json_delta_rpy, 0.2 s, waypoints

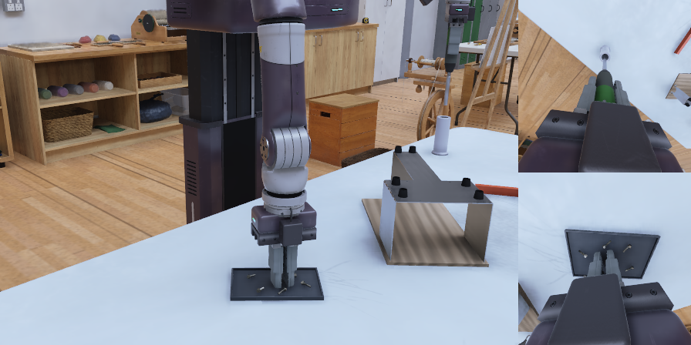R 403 -371 776, 0 -1 -100, -49 -87 1, 10. L 213 528 1065, 0 0 -100, 55 -84 0, 32. Base. Camera 944 -971 1231, -67 67 -32, 71 71 1

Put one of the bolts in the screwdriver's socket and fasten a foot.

{"right": {"position": {"x": 0.1, "y": -0.3, "z": 0.4}, "grip": 0.08}, "left": {"position": {"x": -0.1, "y": -0.1, "z": 0.9}, "rotation": {"roll": 0.1, "pitch": 0.1, "yaw": 0.1}, "grip": 0.24}, "base": {"forward": -0.1, "left": -0.1, "turn_left": 0.0}}
